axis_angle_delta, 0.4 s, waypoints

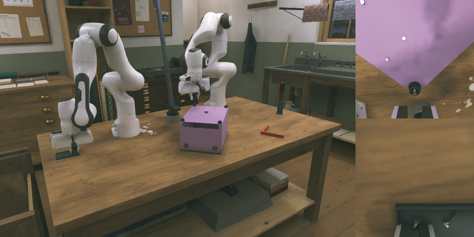R 172 -701 16, 0 0 -100, -8 -100 0, 11. L 263 11 220, 0 0 -100, -10 -100 0, 17. Camera 1519 -845 592, -82 48 -32, 51 86 -3

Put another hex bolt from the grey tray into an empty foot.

right position: 0.0 0.0 0.0; rotation: -0.73 -0.66 0.17 0.1; gripper: 0.8
left rotation: 0.09 1.00 -0.01 0.1
